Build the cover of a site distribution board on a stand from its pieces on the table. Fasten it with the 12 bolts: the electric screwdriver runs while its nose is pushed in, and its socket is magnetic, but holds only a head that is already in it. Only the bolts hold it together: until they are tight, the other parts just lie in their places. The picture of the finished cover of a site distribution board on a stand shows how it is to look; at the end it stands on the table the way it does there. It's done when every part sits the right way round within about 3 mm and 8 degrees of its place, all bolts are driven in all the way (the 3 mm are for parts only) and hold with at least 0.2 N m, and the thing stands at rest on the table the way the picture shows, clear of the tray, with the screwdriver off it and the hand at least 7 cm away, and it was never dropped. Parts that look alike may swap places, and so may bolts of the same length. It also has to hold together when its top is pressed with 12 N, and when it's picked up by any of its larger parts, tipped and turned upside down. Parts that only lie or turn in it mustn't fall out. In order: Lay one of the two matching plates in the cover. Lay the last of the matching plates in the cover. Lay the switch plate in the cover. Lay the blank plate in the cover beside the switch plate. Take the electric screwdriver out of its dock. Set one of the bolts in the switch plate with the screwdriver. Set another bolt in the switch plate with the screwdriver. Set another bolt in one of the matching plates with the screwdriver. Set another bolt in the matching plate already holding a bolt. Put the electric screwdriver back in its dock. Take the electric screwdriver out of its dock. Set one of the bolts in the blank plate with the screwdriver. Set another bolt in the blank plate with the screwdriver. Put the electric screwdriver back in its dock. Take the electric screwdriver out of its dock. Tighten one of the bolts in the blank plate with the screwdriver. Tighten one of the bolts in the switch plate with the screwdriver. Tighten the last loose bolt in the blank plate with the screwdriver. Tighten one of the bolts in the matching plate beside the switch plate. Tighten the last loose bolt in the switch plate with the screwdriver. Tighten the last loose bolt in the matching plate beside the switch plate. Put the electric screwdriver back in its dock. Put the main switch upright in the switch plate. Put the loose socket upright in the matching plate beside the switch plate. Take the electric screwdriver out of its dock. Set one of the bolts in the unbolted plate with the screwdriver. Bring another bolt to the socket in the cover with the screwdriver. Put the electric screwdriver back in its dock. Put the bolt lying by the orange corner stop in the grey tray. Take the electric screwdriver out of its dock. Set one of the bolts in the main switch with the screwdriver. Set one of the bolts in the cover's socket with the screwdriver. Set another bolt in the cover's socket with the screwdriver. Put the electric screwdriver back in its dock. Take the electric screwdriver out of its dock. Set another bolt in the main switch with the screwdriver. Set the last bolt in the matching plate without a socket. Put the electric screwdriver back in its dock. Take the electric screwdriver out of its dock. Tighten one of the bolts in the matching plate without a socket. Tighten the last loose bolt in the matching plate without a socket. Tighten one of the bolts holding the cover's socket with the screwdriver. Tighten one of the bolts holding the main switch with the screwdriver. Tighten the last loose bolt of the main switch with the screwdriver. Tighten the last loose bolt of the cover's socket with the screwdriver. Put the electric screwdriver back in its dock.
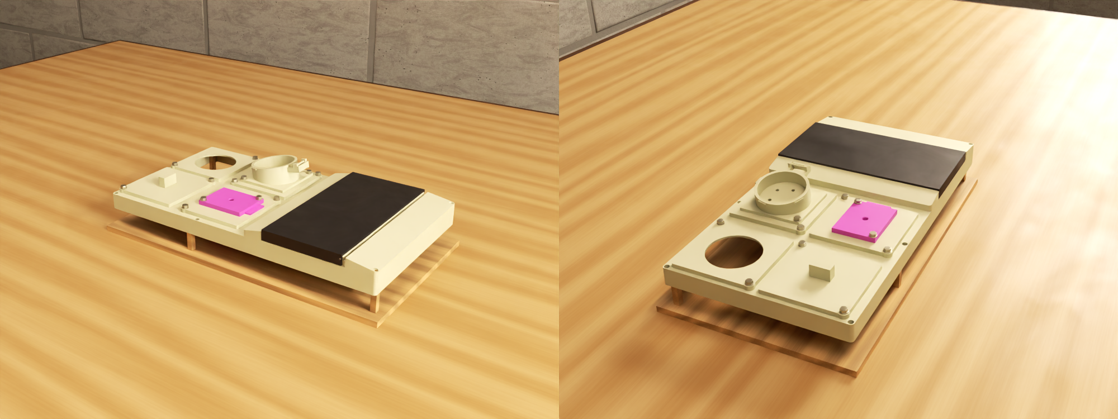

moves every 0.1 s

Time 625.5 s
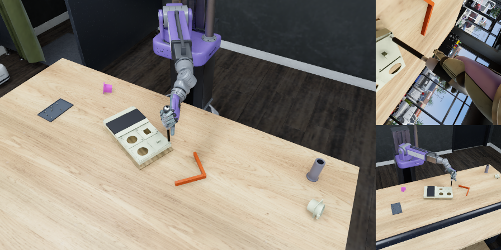C545 R469708459413527459546514412000t565596579i521544585m505535581r489533577l472541574e496687528

R499500498
R499500498
R499500500
hold
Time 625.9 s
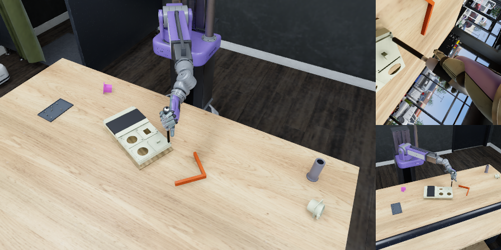C545 R469709458413527459546514412000t565596579i521544585m505535581r489533577l472541574e496688527

hold
R500499501
R500500501
hold
hold
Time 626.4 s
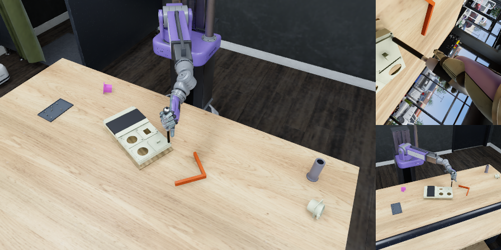C545 R469709458413527459546514412000t565596579i521544585m505535581r489533577l472541574e496688527

R500499501
R500500501
hold
hold
R499499501
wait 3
R500498501
R500497502
hold
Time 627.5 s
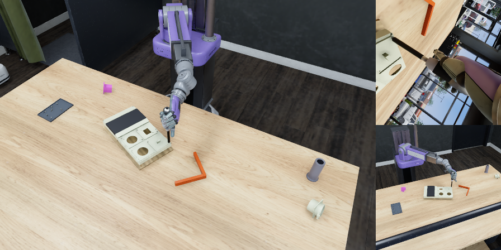C545 R469709458413528459546514412000t565596579i521544585m505535581r489533577l472541574e496688527

hold
R499499501
hold
R499499501
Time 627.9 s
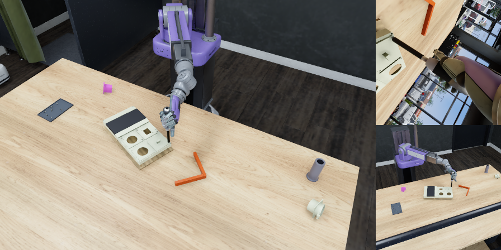C545 R469709458413527459546514412000t565596579i521544585m505535581r489533577l472541574e496688528

R499500501
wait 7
R500499501
R500498501
R500497501
R500497501
hold
R500499501
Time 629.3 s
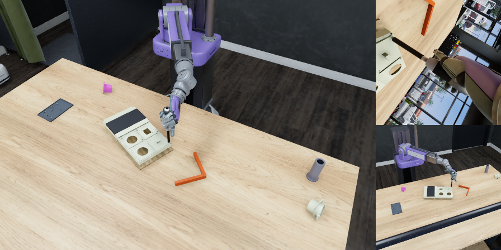C545 R469709458413527459546514412000t565596579i521544585m505535581r489533577l472541574e496688527

hold
hold
hold
R500499501
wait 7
R499498502
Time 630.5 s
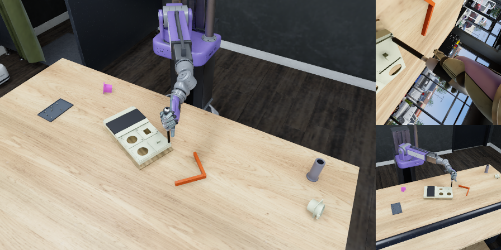C545 R469709458413527459546514412000t565596579i521544585m505535581r489533577l472541574e496688527

hold
hold
hold
hold
hold
hold
R500499501
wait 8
R499498501
hold
R499497501
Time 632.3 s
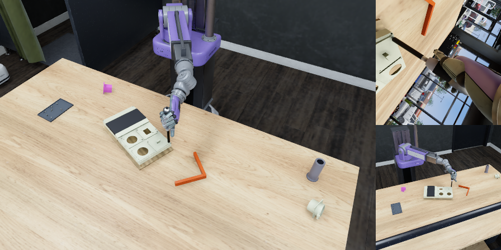C545 R469709458413527459546514412000t565596579i521544585m505535581r489533577l472541574e496688527

hold
R499498501
hold
R499500501
hold
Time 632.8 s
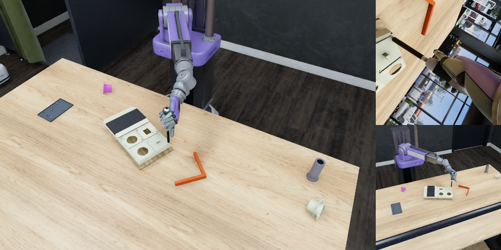C545 R468709458413527459546514412000t565596579i521544585m505535581r489533577l472541574e496688527

R500500501
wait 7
R499498501
R499497501
R500497502
hold
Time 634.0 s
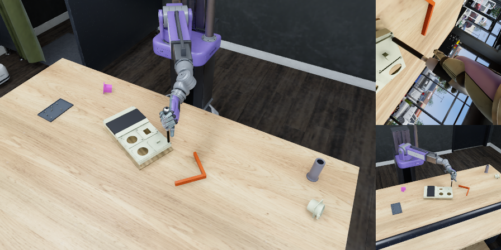C545 R469709458413527459546514412000t565596579i521544585m505535581r489533577l472541574e496688527

R500498502
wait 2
R499499501
hold
R500499501
hold
R500499502
hold
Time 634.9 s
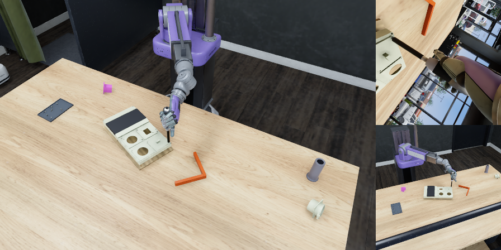C545 R469709458413527459546514412000t565596579i521544585m505535581r489533577l472541574e496688528

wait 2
R499498501
hold
R500497500
R501497499
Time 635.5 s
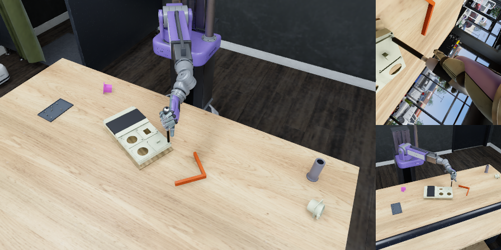C545 R469709458413527459546514412000t565596579i521544585m505535581r489533577l472541574e496688528

hold
R500499501
hold
R499499501
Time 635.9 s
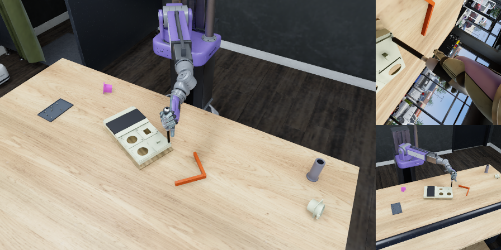C545 R469709458413527459546514412000t565596579i521544585m505535581r489533577l472541574e496688527

R499500501
hold
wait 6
R500498501
R499497501
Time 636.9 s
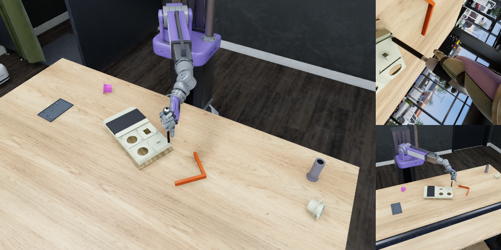C545 R469709458413528459546514412000t565596579i521544585m505535581r489533577l472541574e496688527

hold
R499498502
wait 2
R500499501
hold
R500499501
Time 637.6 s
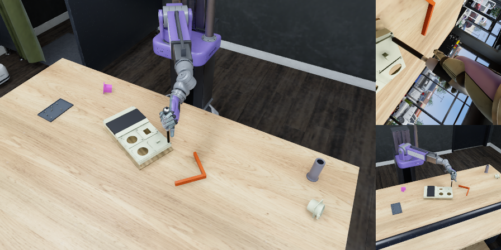C545 R469709458413527459546514412000t565596579i521544585m505535581r489533577l472541574e496688527

hold
hold
hold
R499499501
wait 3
R500498502
R499497502
hold
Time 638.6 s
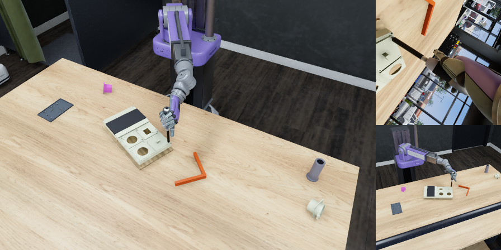C545 R468709458413527459546514412000t565596579i521544585m505535581r489533577l472541574e496688528

hold
R500499501
hold
R500500501
hold
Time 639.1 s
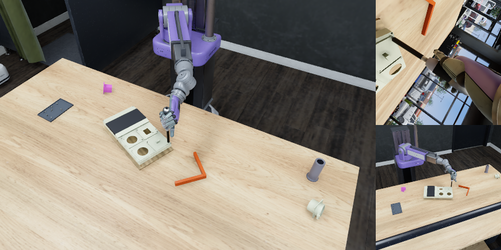C545 R468709458413527459546514412000t565596579i521544585m505535581r489533577l472541574e496688527

hold
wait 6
R500498502
hold
R501497503
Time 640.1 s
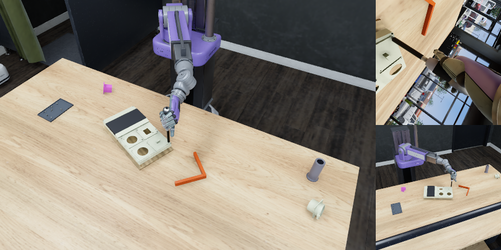C545 R469709458413527459546514412000t565596579i521544585m505535581r489533577l472541574e496688528

R501496504
hold
R500497502
R499496501
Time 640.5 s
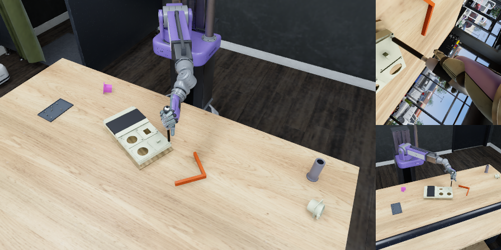C545 R469709459413527459546514412000t565596579i521544585m505535581r489533577l472541574e496687529

R499496501
hold
hold
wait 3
R501496502
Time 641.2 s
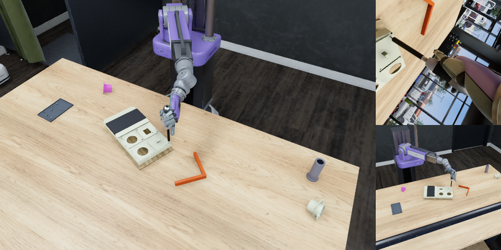C545 R469708459413527459546514412000t565596579i521544585m505535581r489533577l472541574e496687528

R502495502
R503494501
R503494501
R502495501
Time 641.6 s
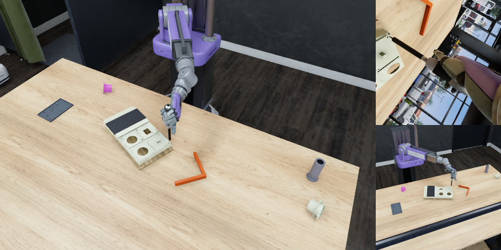C545 R470706459413527459546514412000t565596579i521544585m505535581r489533577l472541574e497686529

hold
hold
hold
hold
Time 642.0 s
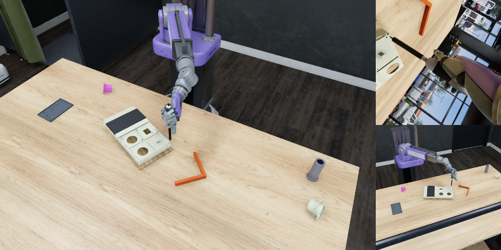C545 R470706459413527459546514412000t565596579i521544585m505535581r489533577l472541574e497685528

hold
hold
hold
hold
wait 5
